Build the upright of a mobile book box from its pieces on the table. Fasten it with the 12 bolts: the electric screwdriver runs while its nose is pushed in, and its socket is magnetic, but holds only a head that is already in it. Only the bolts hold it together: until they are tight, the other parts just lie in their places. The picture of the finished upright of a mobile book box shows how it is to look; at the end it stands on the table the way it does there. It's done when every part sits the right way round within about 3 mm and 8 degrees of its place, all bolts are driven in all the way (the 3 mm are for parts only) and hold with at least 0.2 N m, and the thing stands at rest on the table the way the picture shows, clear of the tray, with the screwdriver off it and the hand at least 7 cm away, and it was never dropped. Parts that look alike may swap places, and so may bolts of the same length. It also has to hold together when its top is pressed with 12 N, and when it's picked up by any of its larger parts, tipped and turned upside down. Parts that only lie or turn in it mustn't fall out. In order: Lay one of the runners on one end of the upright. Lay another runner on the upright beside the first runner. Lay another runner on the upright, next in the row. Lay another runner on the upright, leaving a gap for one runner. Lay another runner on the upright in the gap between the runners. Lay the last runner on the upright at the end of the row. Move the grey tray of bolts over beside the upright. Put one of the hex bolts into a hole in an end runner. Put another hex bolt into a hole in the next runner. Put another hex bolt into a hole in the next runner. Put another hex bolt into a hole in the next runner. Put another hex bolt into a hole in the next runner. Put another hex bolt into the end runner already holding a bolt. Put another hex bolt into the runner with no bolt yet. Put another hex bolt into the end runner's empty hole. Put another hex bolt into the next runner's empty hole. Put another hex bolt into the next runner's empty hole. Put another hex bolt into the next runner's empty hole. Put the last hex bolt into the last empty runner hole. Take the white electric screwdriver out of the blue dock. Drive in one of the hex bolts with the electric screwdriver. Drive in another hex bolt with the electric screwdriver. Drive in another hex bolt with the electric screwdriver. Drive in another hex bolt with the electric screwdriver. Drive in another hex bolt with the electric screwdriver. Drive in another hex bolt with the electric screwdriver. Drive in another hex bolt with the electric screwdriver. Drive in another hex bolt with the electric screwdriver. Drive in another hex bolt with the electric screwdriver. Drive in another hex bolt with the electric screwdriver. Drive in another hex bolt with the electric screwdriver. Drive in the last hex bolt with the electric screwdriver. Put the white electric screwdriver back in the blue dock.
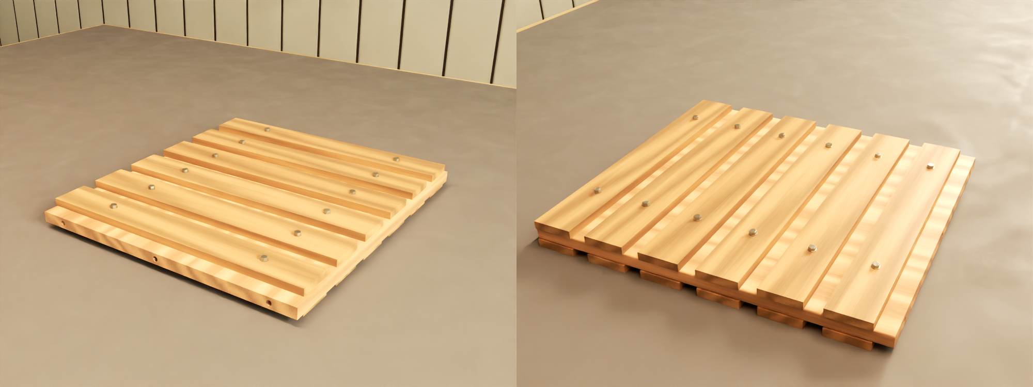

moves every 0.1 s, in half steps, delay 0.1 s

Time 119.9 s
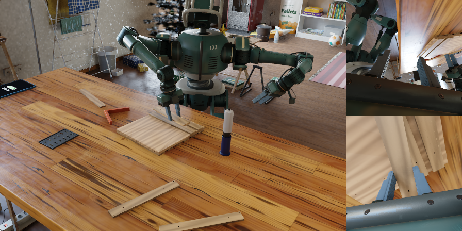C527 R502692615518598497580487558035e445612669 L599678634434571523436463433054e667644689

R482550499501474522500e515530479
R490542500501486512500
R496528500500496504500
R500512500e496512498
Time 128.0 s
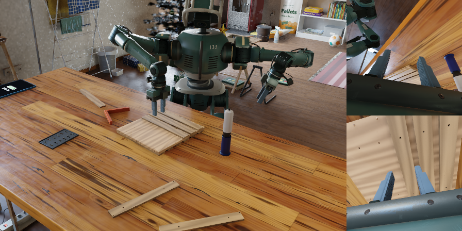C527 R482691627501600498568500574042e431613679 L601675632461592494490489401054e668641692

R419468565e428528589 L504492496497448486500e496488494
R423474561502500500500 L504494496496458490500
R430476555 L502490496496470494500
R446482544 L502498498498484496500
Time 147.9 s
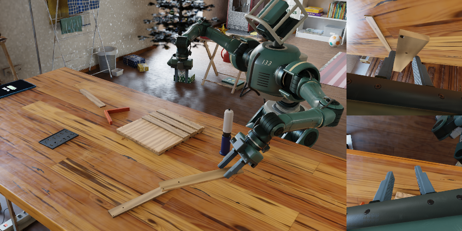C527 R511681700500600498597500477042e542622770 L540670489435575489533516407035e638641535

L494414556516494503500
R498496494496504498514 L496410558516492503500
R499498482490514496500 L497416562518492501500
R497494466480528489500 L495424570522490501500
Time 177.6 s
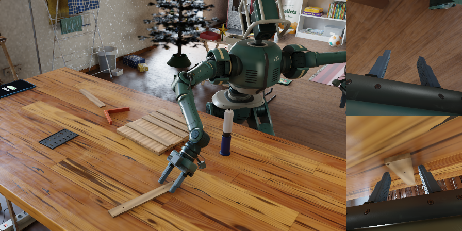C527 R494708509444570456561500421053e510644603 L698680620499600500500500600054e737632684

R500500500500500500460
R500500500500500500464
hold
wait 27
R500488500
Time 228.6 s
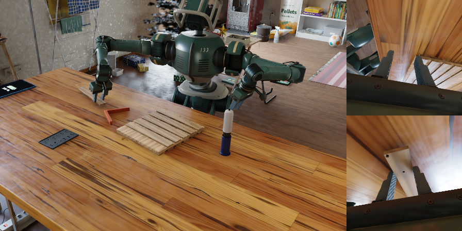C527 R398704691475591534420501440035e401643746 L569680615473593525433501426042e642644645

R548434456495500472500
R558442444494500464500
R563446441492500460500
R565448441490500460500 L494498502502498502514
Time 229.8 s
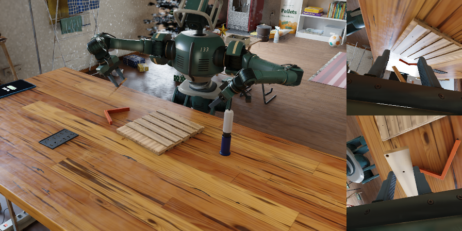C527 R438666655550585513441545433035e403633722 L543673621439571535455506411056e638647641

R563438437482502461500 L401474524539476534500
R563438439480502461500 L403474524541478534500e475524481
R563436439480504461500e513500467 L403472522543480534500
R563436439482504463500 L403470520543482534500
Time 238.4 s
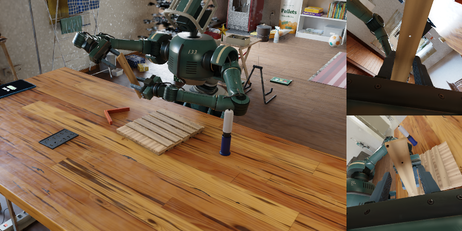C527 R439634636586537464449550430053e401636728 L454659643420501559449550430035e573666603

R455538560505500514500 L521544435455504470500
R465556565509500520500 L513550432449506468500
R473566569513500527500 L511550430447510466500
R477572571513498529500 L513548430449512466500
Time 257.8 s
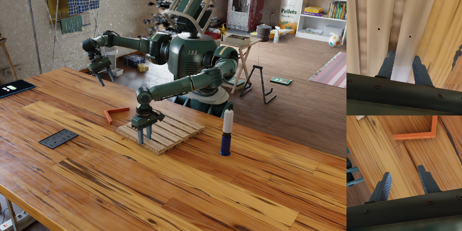C527 R415680688542589483423525441053e402642771 L470706586501600501432501426035e540637607

hold
L500488500
L500468502
L516452509
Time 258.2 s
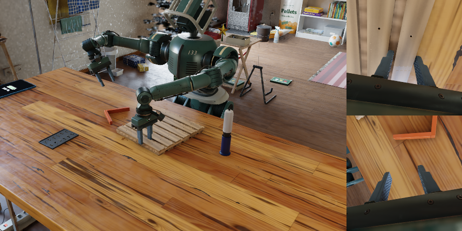C527 R415680688542589483423525441053e402642771 L470705587501600501432501426042e540637607

L539446518e548456490
L565454527
L585468534
L594480538
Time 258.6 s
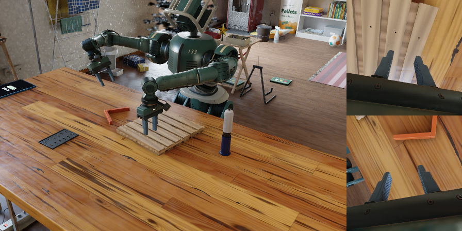C527 R415680688542589483423525441053e402641771 L478695590501600500432501426042e550629605

L594482540
L592482540
L590482538
L590482538e589492514
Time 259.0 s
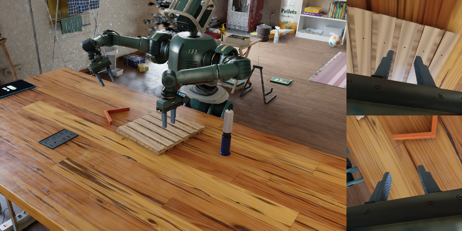C527 R415680688542589483423525441053e402641771 L498690599501600500432500426042e572625604

L592480538
L592480540
L592482540
L592482540
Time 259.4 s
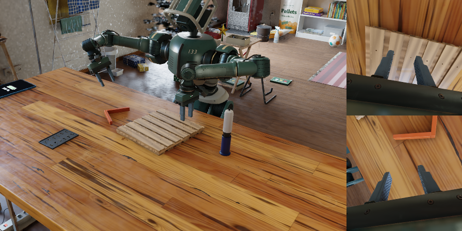C527 R415680688542589483423525441053e402641771 L518686608500600500432500427042e592625608

L592480540
L586482538
L577484533
L559488525
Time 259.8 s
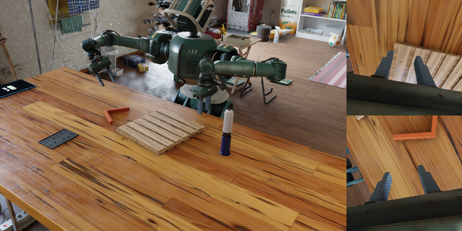C527 R415680688542589483423525441053e402641771 L537682616500600500432501427042e612632616

L541492516
L524496509
hold
hold
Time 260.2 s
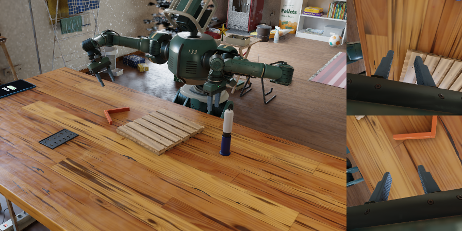C527 R415680688542589483423525441053e402641771 L547680621501600501432501427042e621637622

hold
hold
hold
hold
B499502506
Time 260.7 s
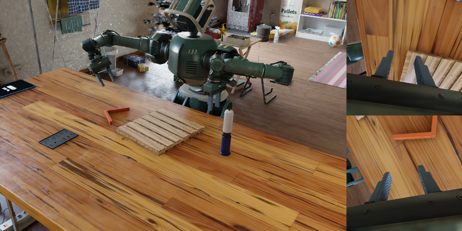C527 R415680688542589483423525441053e402641771 L547680621501600501432501427042e621637622

B496507520
B491513537
B488518552
B486521560
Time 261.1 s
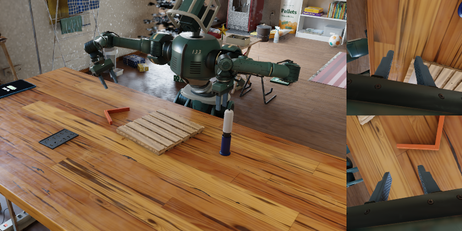C527 R422680679544589486428525435053e403641764 L559680622501600501438502422042e629637627

B486521560
B488518552
B492513539
B496506521
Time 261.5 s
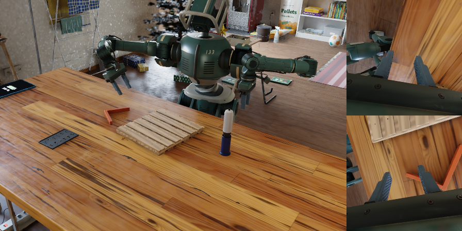C527 R442680661545589494440525424053e408641741 L587680629500600501452501412042e655637646

hold
hold
L500500500
hold
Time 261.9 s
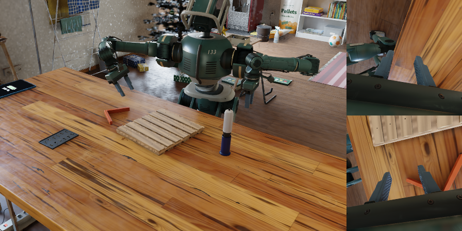C527 R444680659545589495441525423053e410641736 L589680630501600501454501411042e660637650

hold
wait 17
R492502494496496502540
R479504481490488508540
R461506466481478515540
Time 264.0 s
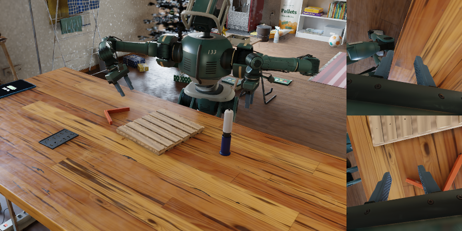C527 R443680658545589494442524422058e410641736 L589680630501600501454501411042e660637650

R446508452475466523540
R434510443471460527534
R431508439471456531500
R429508437473456533500
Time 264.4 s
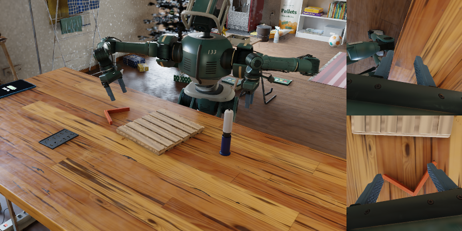C527 R432682649533593487460502408094e409641731 L589680630501600501454501411042e660637650

R429510437474456535500
R427510437476454535500
R425508437478454537500e506494464
R425510437480454539500
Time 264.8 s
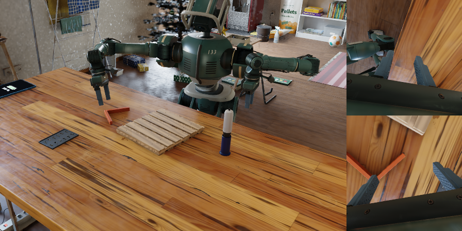C527 R416684635516596477496478403110e410641722 L589680630501600501454501411042e660637650

R427510437484456541500
R429510435486456541500
R429510435488456542500
R427508435492456544500
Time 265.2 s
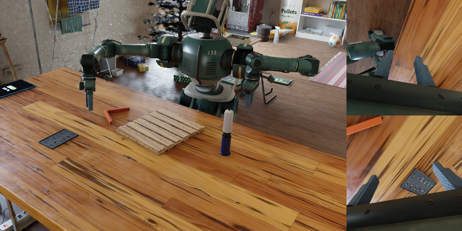C527 R401686621497595468536471411110e412640713 L589680630501600501454501411042e660638650

R427506435494456544500
R431506437496458544500
R436506443498462542500
R448504454498470536500
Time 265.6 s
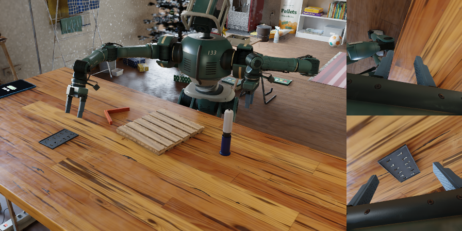C527 R385688607480589460570485430110e416642702 L589680630501600501454501411042e660638650

R461504468499480526500
R475502481499488516500
R488500491500494508500
R498500498
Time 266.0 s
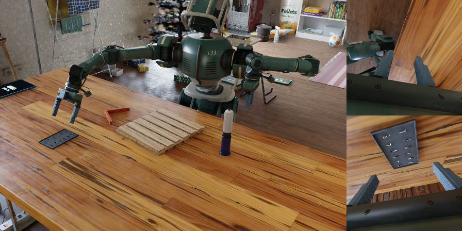C527 R377688599469584456582500443110e419643695 L589680630501600501454501411042e660638650

hold
hold
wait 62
R498502500
R494516494496500504500
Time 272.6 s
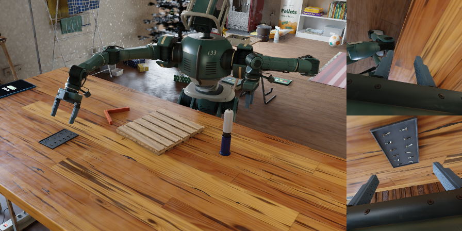C527 R376688599469584455583501444110e419643695 L589680630501600501454501411042e660638650

R491534486490500508500
R485552481484500509500
R481562479479500513500e498530506
R483564479481500513500 Le500496500
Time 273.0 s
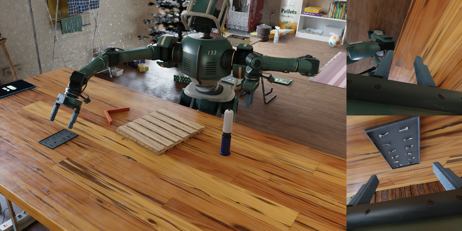C527 R374695596465579450583501444110e418647695 L589680630501600501454501411042e660638650

R489556483483500511500e502530498
R492546490
R496524496
R500514502
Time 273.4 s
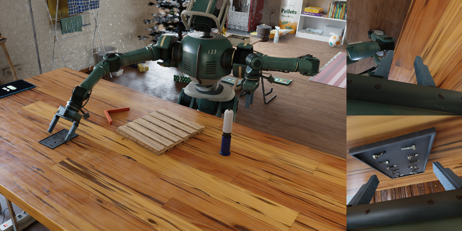C527 R371707593459570441583501444110e419653695 L589680630501600501454501411042e660637650

hold
R498500500
R498500500500500500460
R500500500498500500460
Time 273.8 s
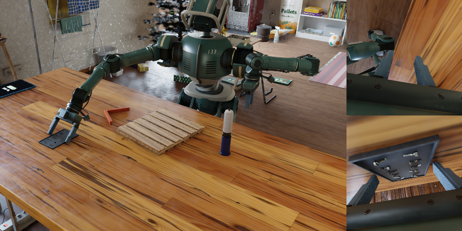C527 R371709593459570441583501444110e419654695 L589680630501600501454501411042e660637650

R500500500500500500460
R500500500500500500460
R500502500500500500490
R500500500500500500490
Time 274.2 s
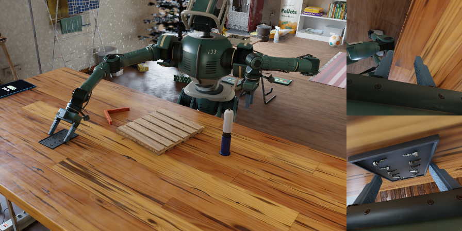C527 R371709593460570441583500444096e419654695 L589680630501600501454501411042e660637650

R500502500500500500490
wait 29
R500500500
R500490500
R500476500
R500456500
R500436498498500502500
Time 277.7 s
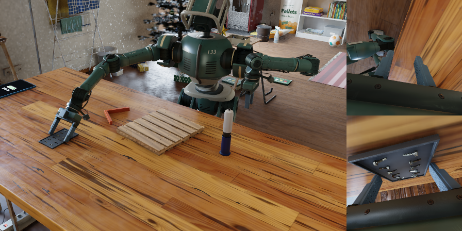C527 R371706593460571442583500444095e419652696 L589680630501600501454502411042e660637650

R500434498
R500444498
R500460500
R500472500
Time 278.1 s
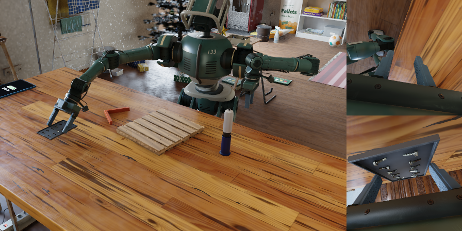C527 R371696593460570441583501444095e418649696 L589680630501600501454501411042e660637650

R500482500
hold
hold
hold
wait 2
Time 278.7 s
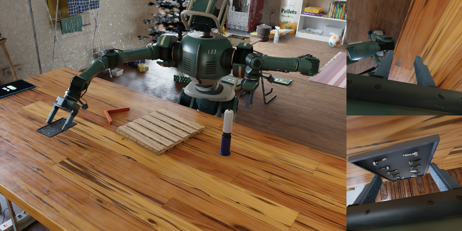C527 R371694593460570441583501444095e418648697 L589680630501600501454501411042e660637650

hold
B500500499
B499501493
B499504484
B498506472
B497508461
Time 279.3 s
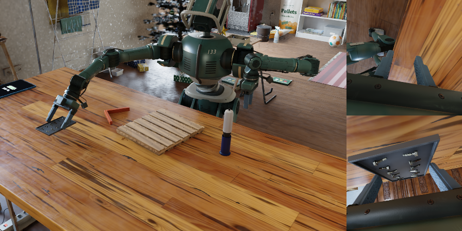C527 R368694598458570443581501441095e418648699 L587680628501600501451501413042e659637648

B496510451
B495512443
B494514436
B494515430
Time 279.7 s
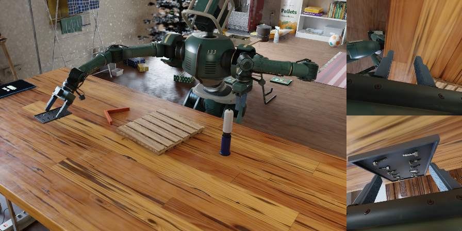C527 R356694628449570450571501429095e420648718 L577680623501600501438502421042e651637632

B495516426
B495517423
B494517422
B494517422
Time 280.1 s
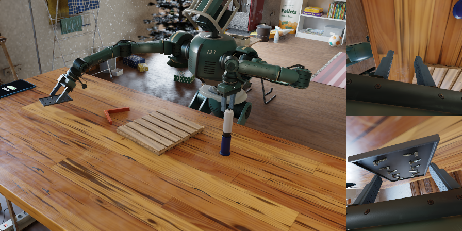C527 R346694672439570463553501415095e430648745 L561680617501600501422502438042e636637610

B494516425
B494515429
B495514434
R502492500 B496513440
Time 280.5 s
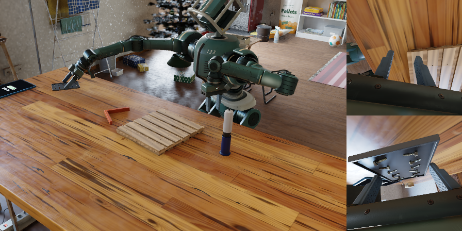C527 R348694718432570477533501405095e445648770 L544680616502600500410502457042e615637592

B496511449
B496508459
B497506469
B498504479
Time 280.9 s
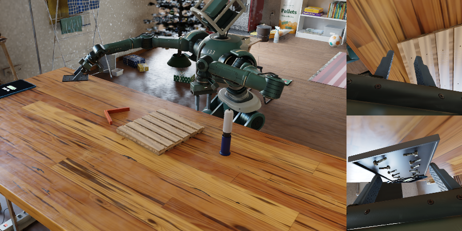C527 R354694746430570487518501402095e459648785 L533680617502600500405502470042e599637582

B500502490
hold
hold
hold
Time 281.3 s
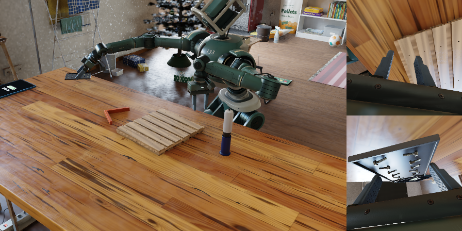C527 R355694751430570489516501401095e463648789 L531680618502600500404502473042e594637580

R502492502500500502500
hold
R502494500
hold
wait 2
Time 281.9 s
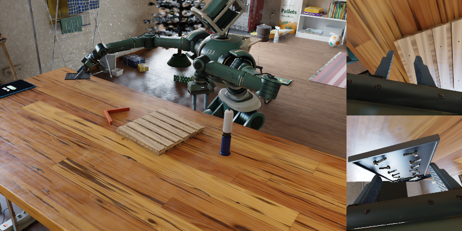C527 R355694752429570489516501401095e463648789 L531680618501600500404501473042e595637581

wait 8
R504494498
R514494493
R529496487500498502500
R545496478500494502500
